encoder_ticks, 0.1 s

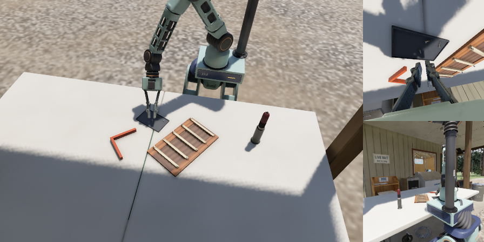R joints 48 29 -7 127 83 36 43, 415 -283 62, 59 9 -80, -15 99 1, 13. Torso joints 279. Base. Camera 1290 -49 1035, -66 -6 -75, -15 99 5
2599,2381,1969,3490,2990,2457,2535,13,279,0,0,2048

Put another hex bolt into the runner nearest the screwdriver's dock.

2604,2387,1972,3514,3048,2431,2501,13,279,0,0,2048
